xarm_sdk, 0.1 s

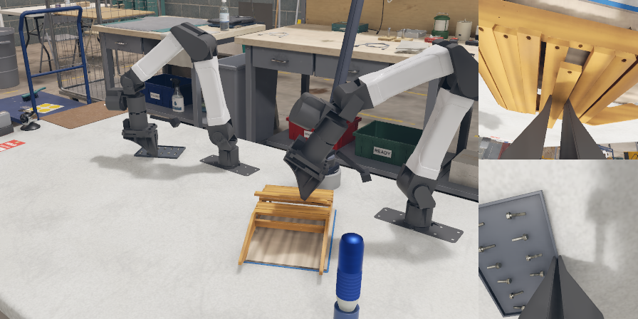R 159 -530 15, -2 1 -100, 89 46 -2, 3. L 237 93 87, 21 -47 -85, 90 43 -1, 15. Camera 1151 657 618, -71 -59 -38, -64 77 -2
right.set_servo_cartesian([158.7, -530.2, 15.2, -179.1, -1.2, 117.5])
right.set_gripper_position(30)
left.set_servo_cartesian([237.3, 92.6, 87.3, -179.1, 31.2, 115.9])
left.set_gripper_position(171)

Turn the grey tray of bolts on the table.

right.set_gripper_position(0)
left.set_servo_cartesian([238.3, 95.5, 88.9, -179.6, 31.8, 115.6])
left.set_gripper_position(122)
